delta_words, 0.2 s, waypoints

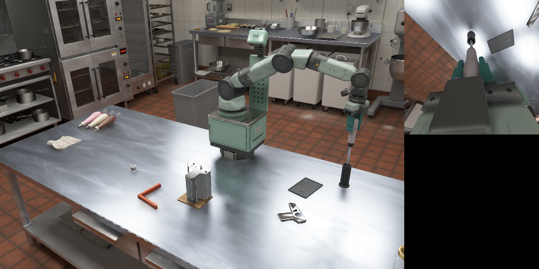R 635 647 1378, 0 100 0, -89 0 -46, 34. Camera 947, -2 43 90, 100 4 0

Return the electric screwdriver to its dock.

R left 1 down 39 away 1 close 34
